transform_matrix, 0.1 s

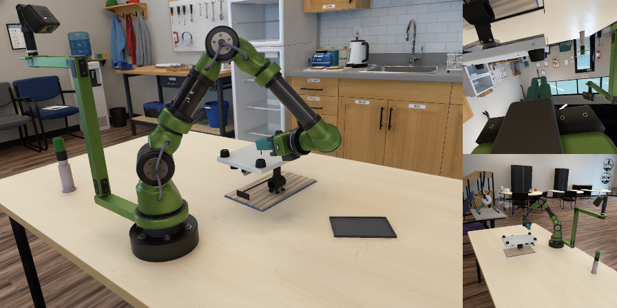R 283 -105 962, 17 95 -25, -99 17 -2, 6. Camera -481 -666 1258, 71 63 -32, 65 -76 -6
matrix: -0.028 -0.985 0.170 0.283 -0.249 0.172 0.953 -0.105 -0.968 -0.016 -0.250 0.962; gripper: 0.006

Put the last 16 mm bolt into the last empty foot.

matrix: -0.028 -0.985 0.173 0.279 -0.180 0.175 0.968 -0.107 -0.983 -0.004 -0.182 0.953; gripper: 0.004
